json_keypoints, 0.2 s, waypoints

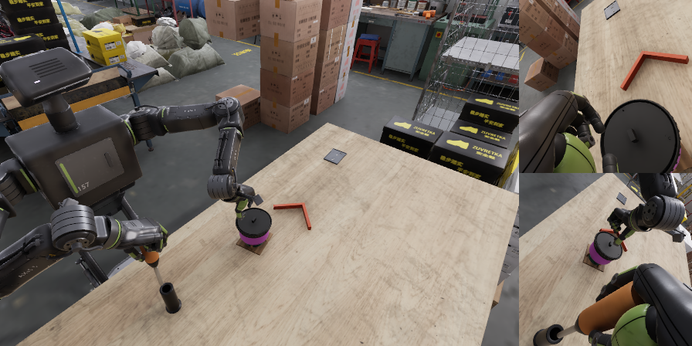R 461 -47 294, 0 -1 -100, 2 100 -1, 28, tips 15 27 124, 24 71 125, 6 68 125, -10 43 56, -22 42 51. L 468 286 165, 0 -1 -100, 28 -96 1, 16, tips 18 -25 106, 17 -68 108, 6 -43 74, -10 -41 66, -21 -39 59. Base. Camera 940 -180 884, -51 58 -64, 76 65 -1
{"right": {"points": [461.1, -45.6, 413.7, 460.7, -70.7, 293.9, 461.4, -22.9, 293.5], "thumb": [14.9, 26.7, 124.1], "index": [24.2, 70.8, 125.5], "middle": [6.3, 68.3, 125.3], "ring": [-10.0, 43.0, 55.9], "little": [-21.7, 42.0, 50.7]}, "left": {"points": [468.7, 287.3, 284.8, 473.3, 269.3, 165.0, 463.3, 303.5, 164.7], "thumb": [17.6, -25.4, 106.3], "index": [17.4, -68.5, 108.0], "middle": [5.7, -43.5, 74.4], "ring": [-9.7, -40.6, 65.6], "little": [-21.0, -39.3, 59.4]}, "base": [0.0, 0.0, 0.000]}

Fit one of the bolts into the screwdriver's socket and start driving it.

{"right": {"points": [461.2, -45.9, 414.3, 460.6, -63.4, 294.5, 461.2, -30.2, 294.2], "thumb": [16.7, 46.2, 118.0], "index": [22.4, 59.0, 122.6], "middle": [6.0, 58.3, 121.4], "ring": [-10.2, 43.3, 55.8], "little": [-21.1, 41.3, 51.2]}, "left": {"points": [468.8, 287.2, 284.8, 473.5, 269.2, 164.9, 463.4, 303.4, 164.7], "thumb": [17.7, -25.0, 106.3], "middle": [5.7, -43.5, 74.5], "ring": [-9.7, -40.5, 64.9], "little": [-21.0, -39.3, 59.5]}, "base": [0.1, -0.1, 0.000]}
